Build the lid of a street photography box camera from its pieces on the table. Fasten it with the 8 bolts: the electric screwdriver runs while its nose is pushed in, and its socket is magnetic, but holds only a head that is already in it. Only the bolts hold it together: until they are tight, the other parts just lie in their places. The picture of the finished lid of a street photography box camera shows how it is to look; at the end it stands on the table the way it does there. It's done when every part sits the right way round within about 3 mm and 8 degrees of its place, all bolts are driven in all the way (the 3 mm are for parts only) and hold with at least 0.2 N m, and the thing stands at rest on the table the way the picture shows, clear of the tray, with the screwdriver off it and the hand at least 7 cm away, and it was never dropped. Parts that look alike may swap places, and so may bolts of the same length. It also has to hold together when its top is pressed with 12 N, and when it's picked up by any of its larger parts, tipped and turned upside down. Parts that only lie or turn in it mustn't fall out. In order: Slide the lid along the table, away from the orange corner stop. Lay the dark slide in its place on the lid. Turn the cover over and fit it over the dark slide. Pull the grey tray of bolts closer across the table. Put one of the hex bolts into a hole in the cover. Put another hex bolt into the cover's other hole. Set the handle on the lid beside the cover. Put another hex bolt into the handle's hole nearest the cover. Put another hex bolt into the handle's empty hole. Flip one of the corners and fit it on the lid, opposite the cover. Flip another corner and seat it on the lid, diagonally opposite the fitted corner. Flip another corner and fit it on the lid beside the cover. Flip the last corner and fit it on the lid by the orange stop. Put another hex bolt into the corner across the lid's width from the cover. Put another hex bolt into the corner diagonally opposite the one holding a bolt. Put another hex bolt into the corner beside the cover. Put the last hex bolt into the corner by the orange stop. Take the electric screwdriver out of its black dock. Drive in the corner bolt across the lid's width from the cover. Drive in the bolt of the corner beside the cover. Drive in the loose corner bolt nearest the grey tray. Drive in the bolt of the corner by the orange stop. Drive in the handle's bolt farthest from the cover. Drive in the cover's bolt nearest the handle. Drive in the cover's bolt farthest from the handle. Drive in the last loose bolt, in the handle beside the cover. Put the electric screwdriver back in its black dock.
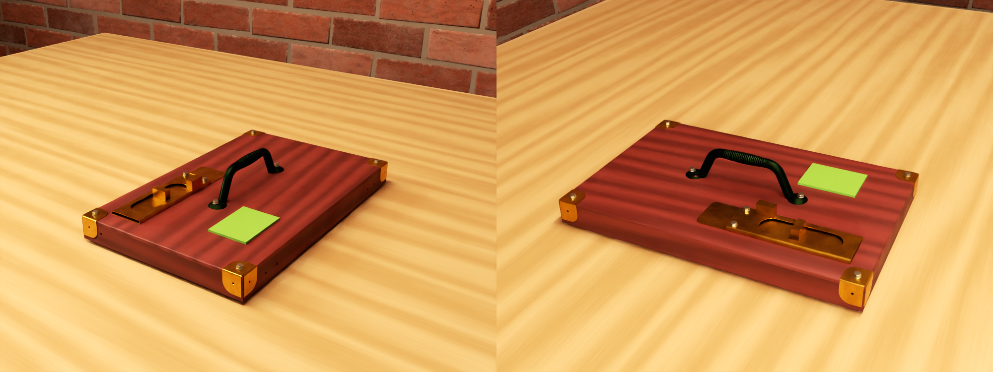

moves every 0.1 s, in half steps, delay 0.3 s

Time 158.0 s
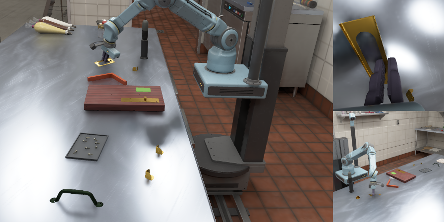C525 R427641698471593521426464557006e503546662

R501442486496492499500
R506434458488486498500
R510436428483476496500
R510446408481472495500
R508460401481470495500
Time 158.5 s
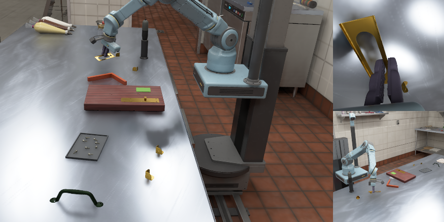C525 R427632697471594519424465555006e507540663

R508474401481472495500
R509482409482474493500
R507490428487480494500
R503496451493486497500
R503498477
